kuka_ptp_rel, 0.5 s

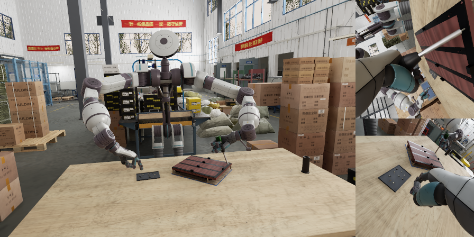R joints 92 43 -122 70 -36 57 74, 667 -288 98, 0 0 -100, -26 96 0, 0, tips 44 95 117, 40 137 150, 8 50 80. L joints 62 58 -82 81 -27 73 -19, 599 224 175, 40 -88 -25, 91 37 15, 0, tips 47 -76 128, 30 -49 82, 7 -49 81. Torso joints 568. Base. Camera 1887 -155 630, -97 13 -19, 14 99 -3

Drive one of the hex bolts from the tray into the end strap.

L: PTP_REL {A1 -2.67, A2 -2.02, A3 2.84, A4 -7.99, A5 8.25, A6 10.26, A7 -3.30}
